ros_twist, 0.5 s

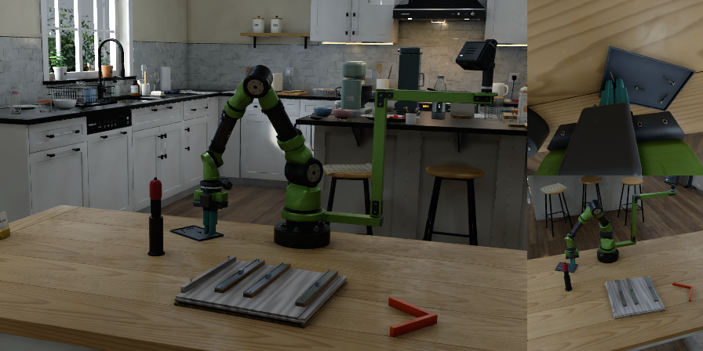R 54 -278 781, 6 0 -100, -5 -100 0, 6. Camera 1947 514 1327, -93 -31 -18, -31 95 2

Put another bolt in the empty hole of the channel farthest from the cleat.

twist: {linear: {x: 0.038, y: 0.077, z: 0.100}, angular: {x: 0.18, y: 0.18, z: -0.25}}
gripper: {position: 0.000}
